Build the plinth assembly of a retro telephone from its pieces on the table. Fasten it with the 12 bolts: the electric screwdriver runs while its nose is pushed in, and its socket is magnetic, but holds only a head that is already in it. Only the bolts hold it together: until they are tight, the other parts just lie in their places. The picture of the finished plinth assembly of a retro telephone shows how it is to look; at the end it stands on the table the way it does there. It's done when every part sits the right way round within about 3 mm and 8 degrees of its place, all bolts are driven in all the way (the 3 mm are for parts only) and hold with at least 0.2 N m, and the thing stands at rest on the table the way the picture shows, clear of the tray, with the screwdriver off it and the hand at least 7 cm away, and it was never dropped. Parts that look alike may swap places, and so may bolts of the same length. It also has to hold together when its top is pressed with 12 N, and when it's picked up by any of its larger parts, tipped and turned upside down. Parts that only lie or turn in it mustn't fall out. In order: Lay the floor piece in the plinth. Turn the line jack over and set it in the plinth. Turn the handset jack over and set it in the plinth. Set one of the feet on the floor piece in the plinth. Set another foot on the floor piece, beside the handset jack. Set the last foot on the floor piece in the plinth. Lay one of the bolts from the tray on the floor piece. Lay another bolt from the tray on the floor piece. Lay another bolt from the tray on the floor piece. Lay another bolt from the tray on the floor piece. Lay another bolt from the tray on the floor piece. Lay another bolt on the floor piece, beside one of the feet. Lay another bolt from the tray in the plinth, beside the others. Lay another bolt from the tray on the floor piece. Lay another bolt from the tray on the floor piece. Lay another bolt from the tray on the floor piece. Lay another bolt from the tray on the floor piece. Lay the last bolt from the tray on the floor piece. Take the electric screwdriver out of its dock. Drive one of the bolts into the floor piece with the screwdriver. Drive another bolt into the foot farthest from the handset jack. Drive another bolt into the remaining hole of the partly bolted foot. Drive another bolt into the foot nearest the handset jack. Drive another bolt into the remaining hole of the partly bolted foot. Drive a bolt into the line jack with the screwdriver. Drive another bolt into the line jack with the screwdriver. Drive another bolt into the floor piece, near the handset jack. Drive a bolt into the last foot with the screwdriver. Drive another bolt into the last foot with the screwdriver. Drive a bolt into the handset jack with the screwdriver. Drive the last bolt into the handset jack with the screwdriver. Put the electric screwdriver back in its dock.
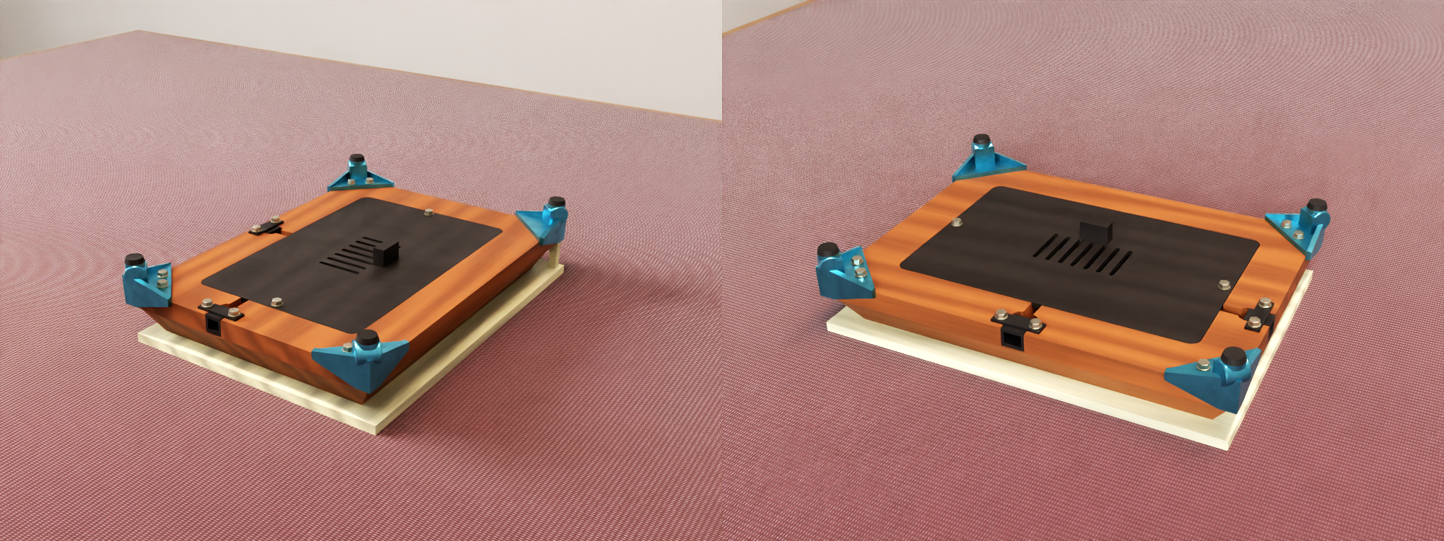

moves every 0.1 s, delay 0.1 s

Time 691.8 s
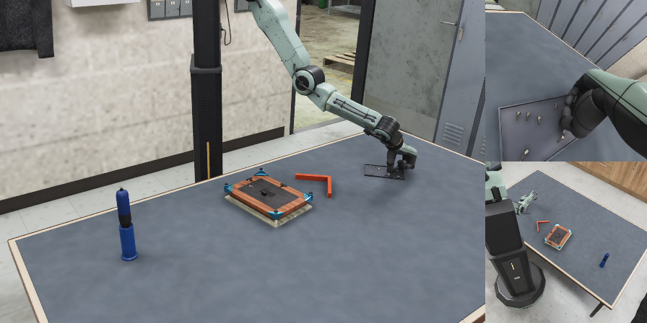C525 R653699659502600507586495551000t522545629i525567631m508552590r486549580e565615682

Rt500503500
Rt500503500i500497500
Rt500504500
Rt500501499i500498499m500500499
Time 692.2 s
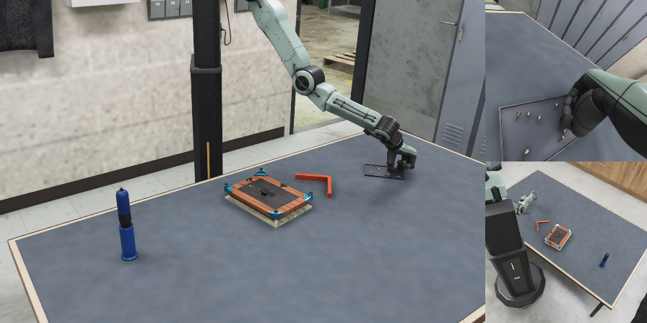C525 R653699659502600507586495551000t522547629i525563631m508552590r486549580e565615682

Rm500500497r500500497
Rm500499496
Rm500500496r500500496
Rm500500496r500500497
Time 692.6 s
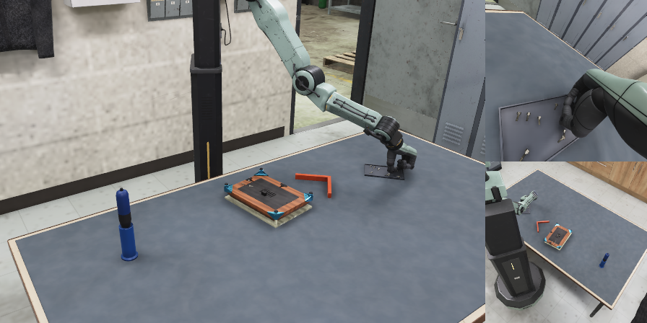C525 R653699659502600507586495551000t522547628i525563630m508552586r486549577e565615682

Rr500501497
R500500500m500500498
R500497500
R500495501r500500499
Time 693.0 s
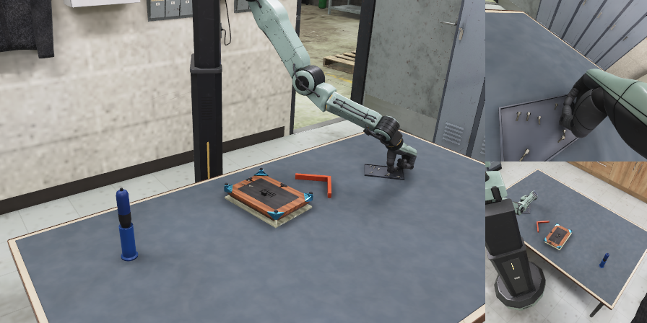C525 R653699659501600507586495551000t522547628i525563630m508552583r486550573e565615682

R500493501
R500494501
hold
R500500500
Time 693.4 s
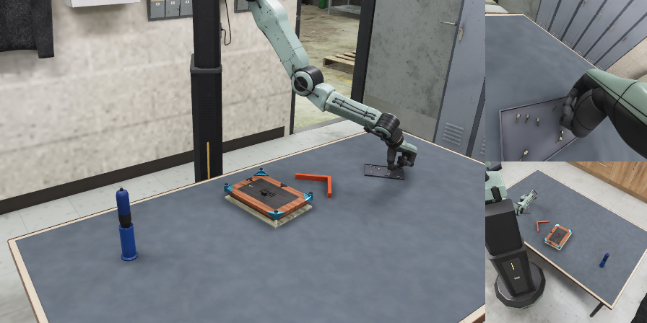C525 R653696659501600507586495551000t522547628i525563630m508552582r486550573e563616683

hold
hold
hold
R500499500500501500500
R495492498500503500500
